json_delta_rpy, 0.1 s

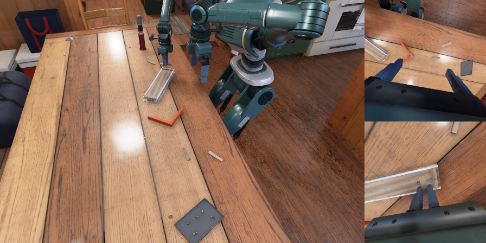R 366 -226 89, 0 1 -100, -51 -86 -1, 14. L 340 286 342, 0 0 -100, 0 100 0, 110. Base. Camera 596 1013 822, -18 -70 -69, -97 26 0

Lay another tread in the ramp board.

{"right": {"grip": 0.08}, "base": {"forward": 3.4, "left": 6.3, "turn_left": 0.0}}
